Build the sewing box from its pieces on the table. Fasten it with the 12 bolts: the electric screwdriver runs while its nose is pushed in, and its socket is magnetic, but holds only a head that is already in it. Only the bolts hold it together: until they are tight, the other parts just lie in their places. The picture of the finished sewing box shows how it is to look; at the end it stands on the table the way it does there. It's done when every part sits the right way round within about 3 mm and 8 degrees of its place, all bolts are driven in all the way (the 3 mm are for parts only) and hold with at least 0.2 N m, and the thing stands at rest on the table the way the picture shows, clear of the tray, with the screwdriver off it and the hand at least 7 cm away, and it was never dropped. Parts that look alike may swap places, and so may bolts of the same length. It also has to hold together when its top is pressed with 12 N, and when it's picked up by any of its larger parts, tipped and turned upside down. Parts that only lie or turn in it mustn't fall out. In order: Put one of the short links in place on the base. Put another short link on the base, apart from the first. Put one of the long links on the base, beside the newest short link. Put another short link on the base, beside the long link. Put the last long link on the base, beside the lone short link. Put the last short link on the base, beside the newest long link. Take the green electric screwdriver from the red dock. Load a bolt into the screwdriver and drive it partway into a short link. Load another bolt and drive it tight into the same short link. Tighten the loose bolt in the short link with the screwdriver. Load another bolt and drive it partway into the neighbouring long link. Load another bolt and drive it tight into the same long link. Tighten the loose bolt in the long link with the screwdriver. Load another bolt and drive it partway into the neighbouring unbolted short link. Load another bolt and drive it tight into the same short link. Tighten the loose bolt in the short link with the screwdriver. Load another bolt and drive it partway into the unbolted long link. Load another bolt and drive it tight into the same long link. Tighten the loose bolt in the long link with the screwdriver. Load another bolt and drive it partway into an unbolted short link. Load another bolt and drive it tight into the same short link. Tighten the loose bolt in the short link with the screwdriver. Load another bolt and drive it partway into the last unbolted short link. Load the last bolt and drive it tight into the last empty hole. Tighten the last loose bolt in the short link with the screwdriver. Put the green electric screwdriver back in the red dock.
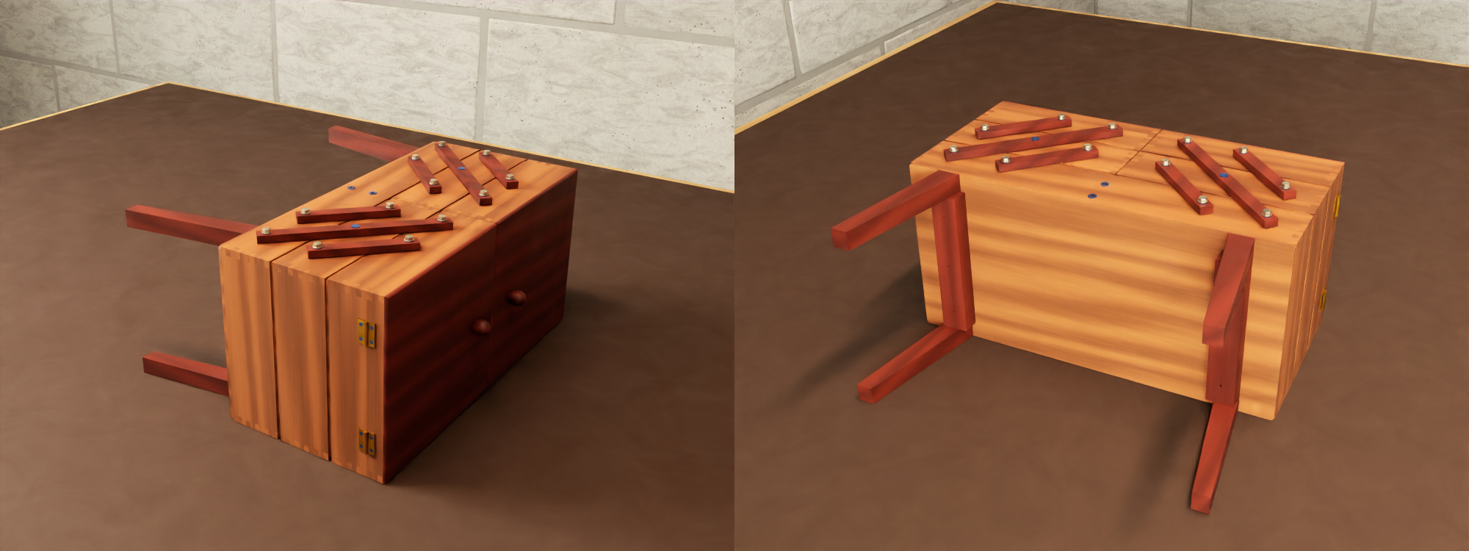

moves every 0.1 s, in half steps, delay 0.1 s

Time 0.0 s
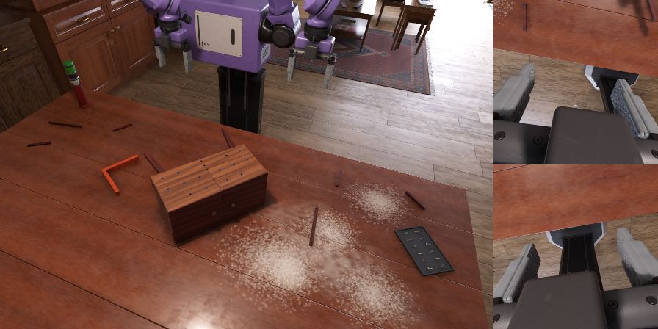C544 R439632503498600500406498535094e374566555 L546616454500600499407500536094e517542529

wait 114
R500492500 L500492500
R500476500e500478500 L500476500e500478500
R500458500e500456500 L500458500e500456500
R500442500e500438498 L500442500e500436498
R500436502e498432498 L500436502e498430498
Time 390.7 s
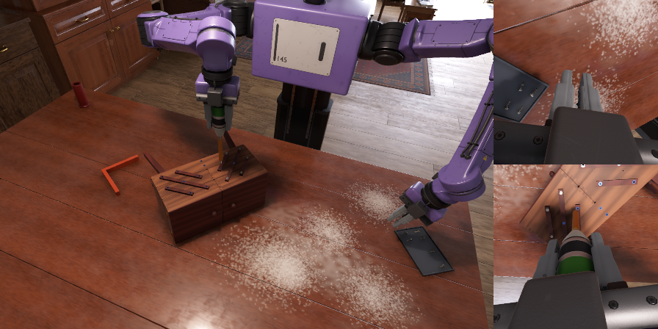C544 R485624407498600500400498510037e436589473 L612682379471595513442472577010e651569423

L610550454466566472500
L601546457472560473500
L588540463478552474500
L572536470481544478500
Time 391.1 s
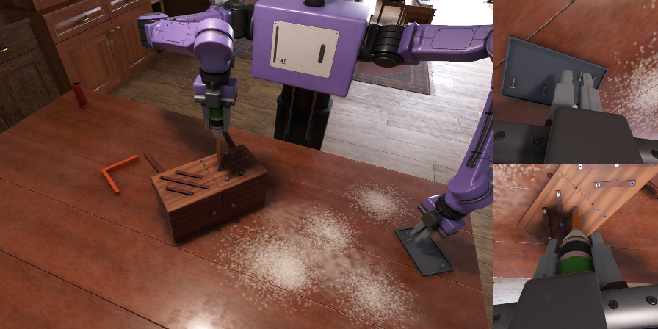C544 R484624407498600500400498510037e436590474 L629690372488599505470492595010e651573422

R500498500 L553530477487532483500
L537524486492522488500
L522516492495512493500
hold
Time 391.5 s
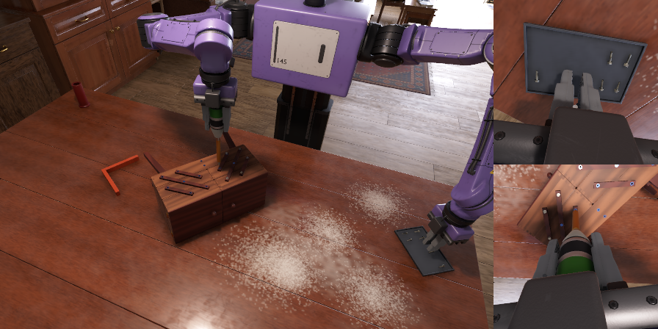C544 R484624407498600500400498510037e436590474 L636694369496600500484499599010e651575420

R500498502
hold
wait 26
R502500502 L500502500500498500500
R503504507 L500504500500494500500
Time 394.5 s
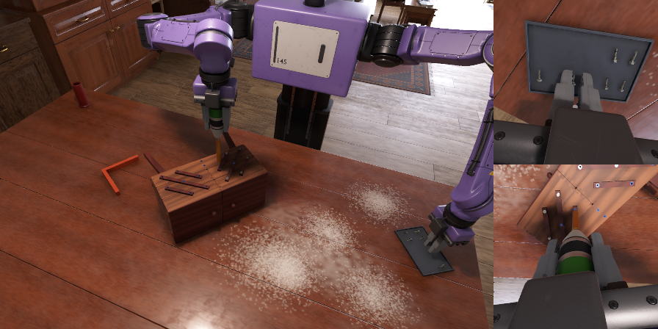C544 R484625407498600500400498510037e436590474 L636695369496600500485500599010e651575420

R503508509 L500510500500490500500
R503512507 L500514498500486500500
R501514504 L500520498500488500500
R502514502 L500522498
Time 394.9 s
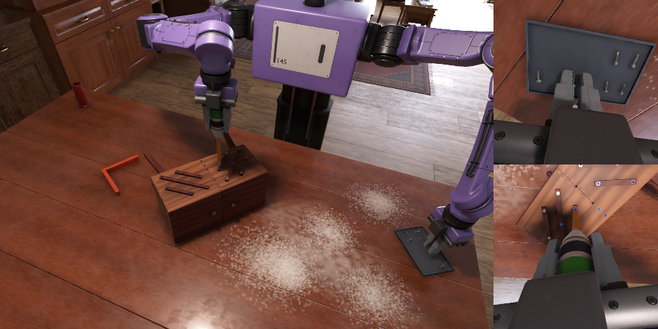C544 R484626408498600500400498510037e435591474 L636696369496600500479499598010e649576419

R500512502 L500522500500496500500
L500518502
R500504502 L500514502
L500510500
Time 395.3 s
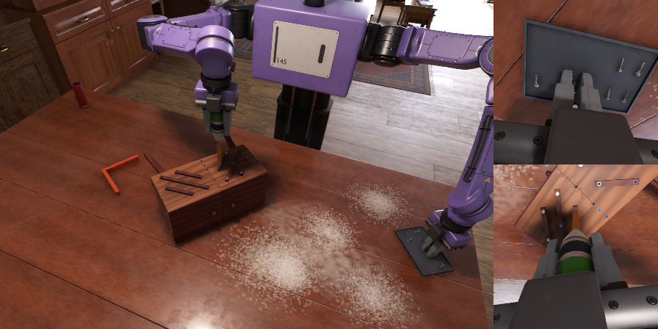C544 R484628408498600500400498510037e435592475 L636700369496600500477499597010e649578418

R500502500
R500502500 L500504500
R502502500
R502502500
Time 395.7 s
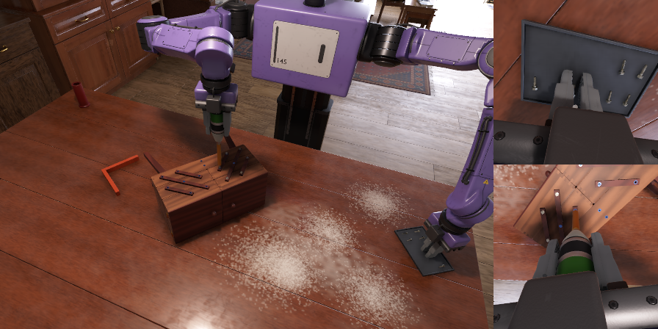C544 R484629408498600500400498510037e435592475 L636701368496600500477499597010e648579417

R502502500
hold
hold
hold
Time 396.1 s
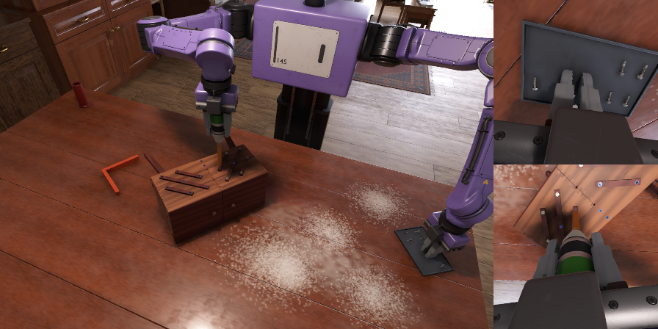C544 R484630408498600500400498510037e435593474 L636701368496600500477499597010e648579417

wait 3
L500502502500500500497
R500500502 L500502502500500500504
R500504502
R500506502
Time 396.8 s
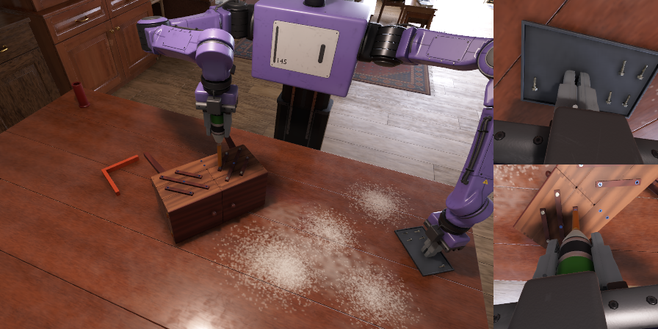C544 R484630408498600500400498510037e435593475 L636701368497600500477500597005e648579417

R500506500
R502504500
hold
hold
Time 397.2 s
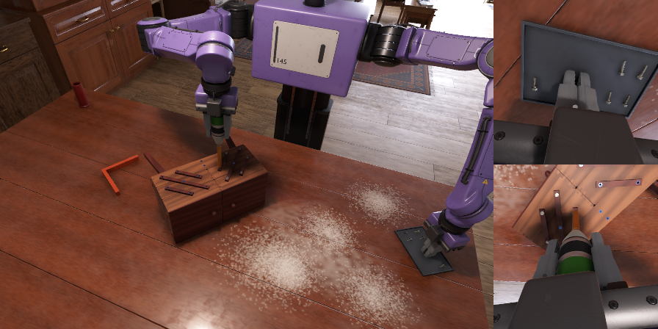C544 R484631408498600500400498510037e435593475 L636701368497600500477500597005e648579417

R502500502
R500500502 L502500500
R498500502 L504500501
R496500501
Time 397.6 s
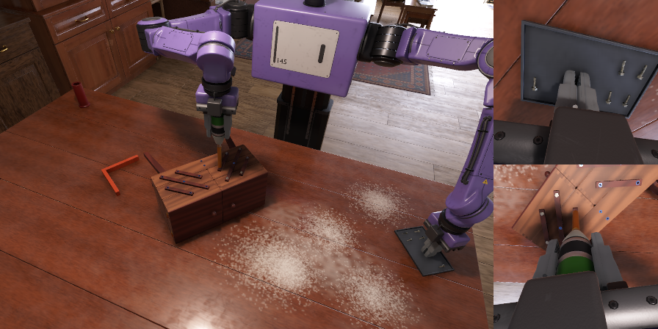C544 R484631409498600500400498510037e435594475 L636701369497600500477500597004e648579417

R496498499 L504502501
hold
R501498496 L502502500500498500495
hold
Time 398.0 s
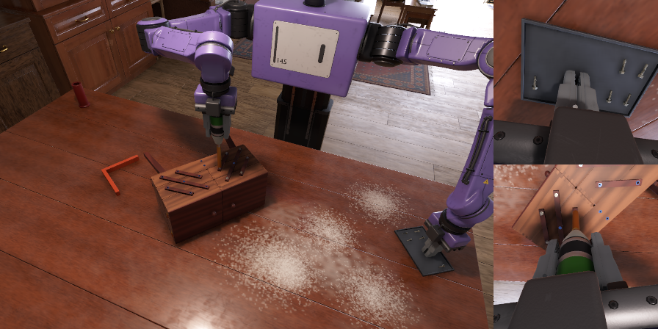C544 R484631408499600500400499510037e435594475 L637701369496600500477500597002e649579417

R505500497
R504500499
R504500501e500508498
R502500502
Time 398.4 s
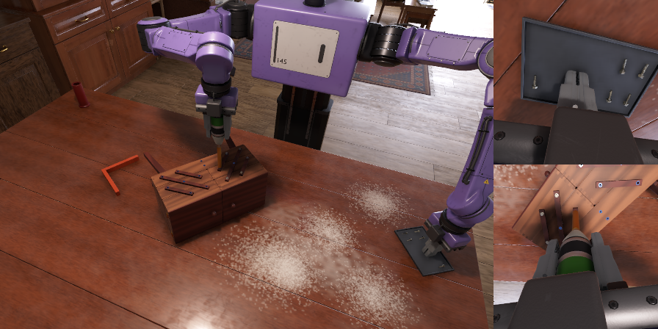C544 R484631408498600501401498510037e435593474 L637701369496600500476500597002e649579417

R500500502
hold
hold
hold
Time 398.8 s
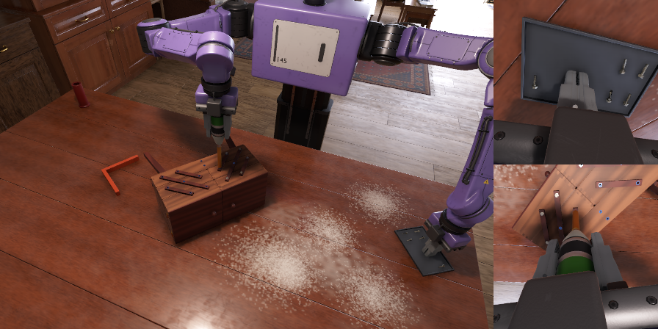C544 R484631409498600500400498510037e435594475 L637701369496600500476500597002e648579417

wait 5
R500504500
R500506500 L500500500
R500510500 L502498500
L500494500
R500510500 L500490500
L498486500
